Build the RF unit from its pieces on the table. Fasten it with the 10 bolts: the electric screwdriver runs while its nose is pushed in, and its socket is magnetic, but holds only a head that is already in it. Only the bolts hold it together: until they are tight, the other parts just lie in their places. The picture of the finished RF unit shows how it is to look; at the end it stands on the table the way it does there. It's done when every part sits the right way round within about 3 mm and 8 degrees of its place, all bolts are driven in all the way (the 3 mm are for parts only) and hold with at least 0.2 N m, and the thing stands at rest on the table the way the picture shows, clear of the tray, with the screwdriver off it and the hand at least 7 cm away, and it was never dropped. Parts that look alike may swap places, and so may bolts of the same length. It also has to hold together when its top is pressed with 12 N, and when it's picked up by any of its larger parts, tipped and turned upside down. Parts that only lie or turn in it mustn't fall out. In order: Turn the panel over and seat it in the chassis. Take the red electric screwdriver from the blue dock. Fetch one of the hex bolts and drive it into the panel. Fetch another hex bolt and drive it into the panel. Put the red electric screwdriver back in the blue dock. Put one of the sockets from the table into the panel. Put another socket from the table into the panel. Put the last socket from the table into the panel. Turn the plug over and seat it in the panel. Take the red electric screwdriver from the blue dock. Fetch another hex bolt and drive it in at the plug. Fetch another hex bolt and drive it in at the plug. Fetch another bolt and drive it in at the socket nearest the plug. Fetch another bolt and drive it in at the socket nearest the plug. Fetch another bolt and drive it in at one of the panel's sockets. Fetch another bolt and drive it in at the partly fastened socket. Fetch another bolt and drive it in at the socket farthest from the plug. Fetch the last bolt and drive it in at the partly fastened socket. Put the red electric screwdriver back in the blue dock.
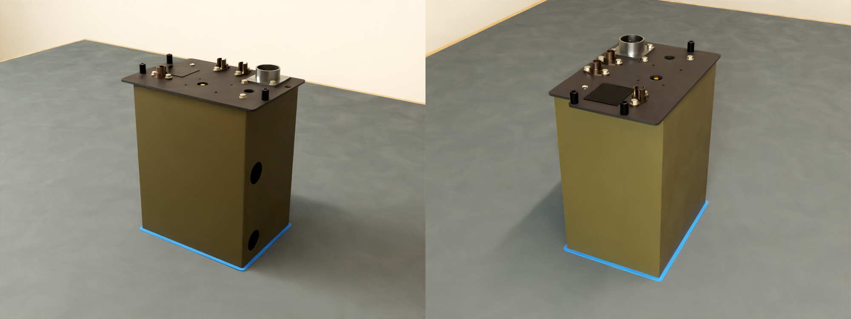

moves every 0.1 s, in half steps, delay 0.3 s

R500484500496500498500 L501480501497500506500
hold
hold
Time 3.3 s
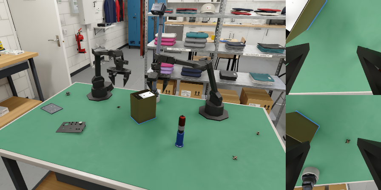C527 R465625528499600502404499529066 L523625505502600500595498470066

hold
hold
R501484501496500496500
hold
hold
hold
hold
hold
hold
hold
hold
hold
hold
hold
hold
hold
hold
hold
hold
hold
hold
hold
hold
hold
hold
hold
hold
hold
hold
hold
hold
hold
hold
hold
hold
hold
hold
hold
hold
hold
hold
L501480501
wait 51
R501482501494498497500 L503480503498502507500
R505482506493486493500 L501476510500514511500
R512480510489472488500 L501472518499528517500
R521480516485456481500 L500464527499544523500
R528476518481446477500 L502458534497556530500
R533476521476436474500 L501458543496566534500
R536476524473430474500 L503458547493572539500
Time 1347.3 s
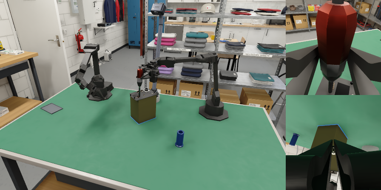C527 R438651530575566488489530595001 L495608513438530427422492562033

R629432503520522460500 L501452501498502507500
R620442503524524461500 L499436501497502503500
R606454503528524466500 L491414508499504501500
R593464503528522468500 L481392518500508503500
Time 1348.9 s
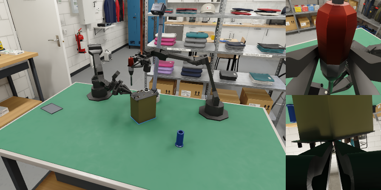C527 R482640530593531478524497597001 L480595529430532436431493572033

L522458480
L522448482498498513500
hold
hold
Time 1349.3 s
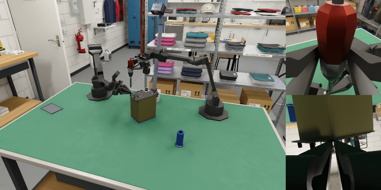C527 R482640530593531478524497597001 L480599529430531435430493572033

hold
hold
hold
hold
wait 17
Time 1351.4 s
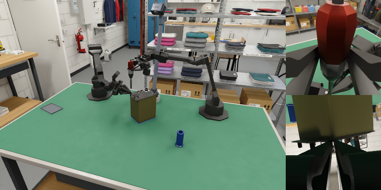C527 R482640530593531478524497597001 L480600528431531435430493571033

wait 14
L520440492
L521442494
L523446490
L523448484
L523450487
L524450488
L522450485498498513500
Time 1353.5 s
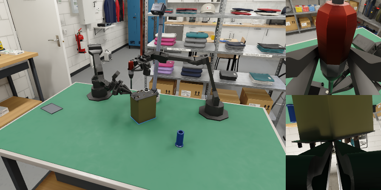C527 R482640530593531478524497597001 L481601528431531435430493571033

L521448481
L519446482
L518446484
L519448485
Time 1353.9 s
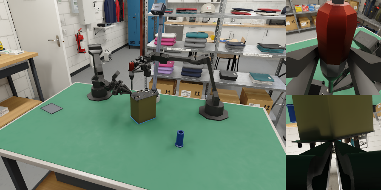C527 R482640530593531478524497597001 L482603528431531435430493571033

L519454488
L517452486
L513450485
L511448482
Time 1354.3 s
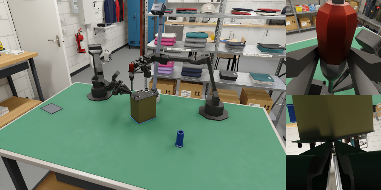C527 R482640530593531478524497597001 L482604527431531435430493571033

L512448481
L512450489
L513452499
L513454502
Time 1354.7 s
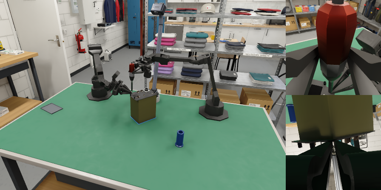C527 R482640530593531478524497597001 L482604526431530435430493571033

hold
hold
hold
hold
hold
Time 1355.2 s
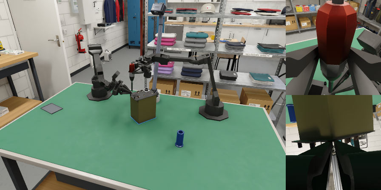C527 R482640530593531478524497597001 L482604526431530434429492570033

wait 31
L511462498
L512470495
L513480493
L514488492
L511492498
L507492505
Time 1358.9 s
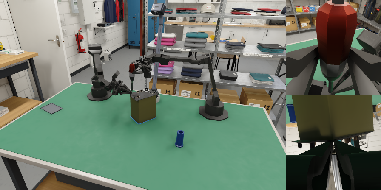C527 R482640530593531478524497597001 L482604526431529434430492571033

L505496506
L507502505
L507508502
L507510502
